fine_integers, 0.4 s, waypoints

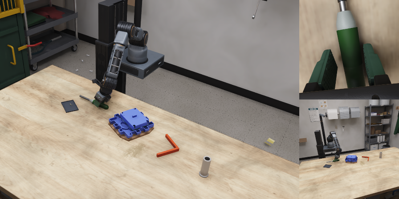R 108 -501 793, -42 -1 -91, 0 100 -1, 42. Base. Camera 1179 -1848 1964, -39 74 -55, 85 51 8
10817,-50075,79251,-16,-27096,90,4235,0,0,0

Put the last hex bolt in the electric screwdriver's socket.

8663,-51348,82838,350,-27820,-364,1235,-1,0,-1
